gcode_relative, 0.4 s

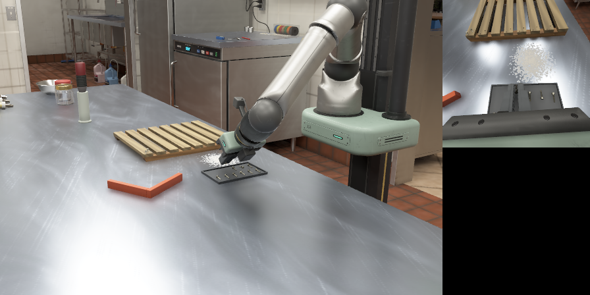R 554 142 37, 5 -74 -67, -100 -6 0, 6. Base. Camera 1164 1213 455, -46 -83 -30, -87 49 0

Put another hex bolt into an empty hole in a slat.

G91 G1 X25.2 Y-41.4 Z24.6 A14.2 B0.8 C-0.6 S0.0
